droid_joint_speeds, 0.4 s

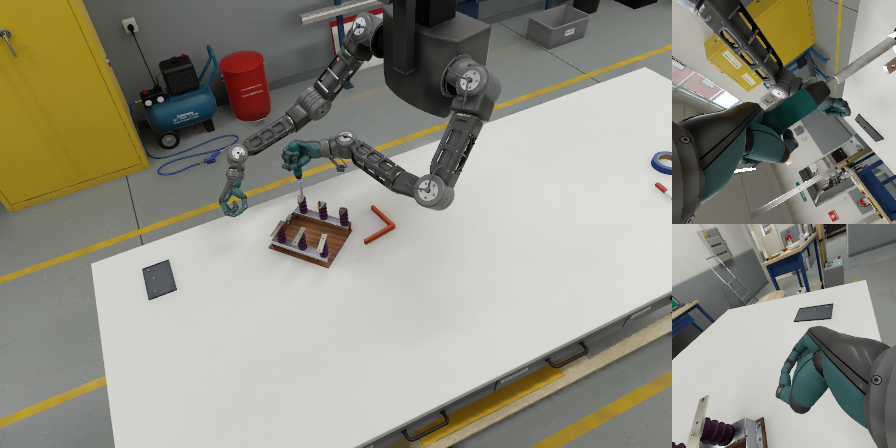R joints 35 17 -17 53 72 -50 9, 690 -176 118, -3 80 -60, 99 -7 -15, 0, tips 17 39 105, 19 51 108, 7 43 69, -10 41 62. L joints 43 18 -81 107 -38 -55 -8, 529 -105 298, 99 14 -4, -14 99 2, 0, tips 36 -63 103, 20 -36 70, 6 -35 70, -9 -32 64. Torso joints 426. Base. Camera 1078 1096 1340, -36 -60 -71, -81 59 -8

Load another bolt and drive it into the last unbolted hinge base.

[0.00, 0.00, 0.00, 0.00, 0.00, 0.00, 0.00, 1.00, 0.000, 0.000, 0.000, 0.000, 0.000, 0.000, 0.000, 0.000, 0.000, 0.000, 0.000, 0.000, -0.01, 0.00, 0.00, 0.00, -0.01, -0.01, 0.00, 1.00, 0.000, 0.000, 0.000, 0.000, 0.000, 0.000, 0.000, 0.000, 0.000, 0.000, 0.000, 0.000, 0.000, 0.000, 0.000, 0.000]
